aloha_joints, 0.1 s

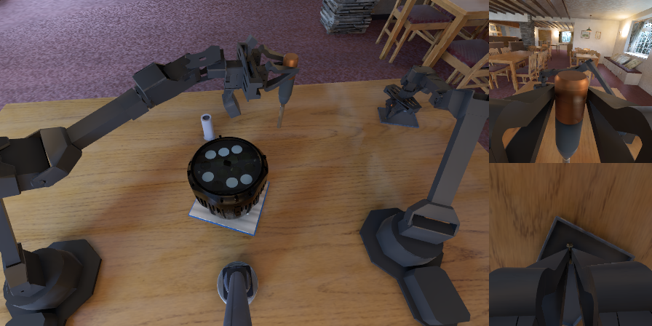R joints -23 44 63 -1 73 55, 556 -681 15, 0 -1 -100, 98 21 0, 2. L joints 58 28 52 65 32 117, 332 -147 400, 6 -100 -8, -100 -6 0, 30. Head -6 54. Camera -87 -8 659, 59 -6 -81, -10 -99 0
[1.010, 0.487, 0.914, 1.134, 0.556, 2.034, 0.46, -0.398, 0.760, 1.100, -0.011, 1.274, 0.963, 0.03, -0.104, 0.942]

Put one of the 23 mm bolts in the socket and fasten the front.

[1.010, 0.487, 0.914, 1.134, 0.556, 2.034, 0.39, -0.398, 0.760, 1.100, -0.011, 1.274, 0.963, 0.00, -0.104, 0.942]
